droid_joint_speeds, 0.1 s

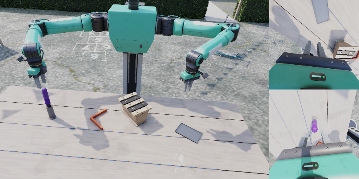R joints 80 71 -79 97 -94 91 115, 565 -484 1033, 0 -1 -100, -100 0 0, 47. L joints 104 71 -113 119 -90 80 -103, 481 371 1013, -1 0 -100, 50 -86 0, 22. Torso joints 699. Base. Camera 1412 95 1659, -81 -4 -59, -7 100 4

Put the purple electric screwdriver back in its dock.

done
